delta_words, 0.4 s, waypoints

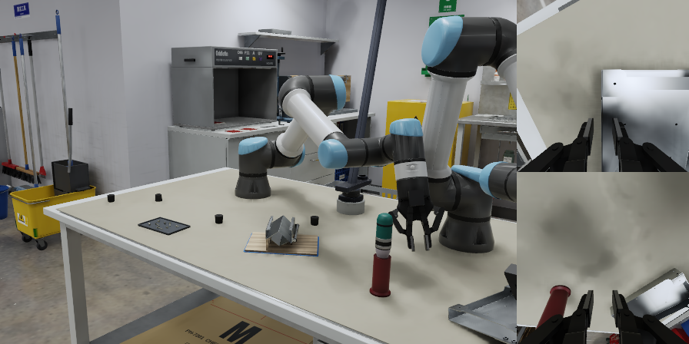R 389 400 1038, 7 93 -36, 97 -14 -17, 27. L 530 445 770, 7 99 -12, -49 14 86, 26. Camera 503, 0 22 98, 100 0 0

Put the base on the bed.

R right 0 L right 2 down 8 near 2 tipaway 0
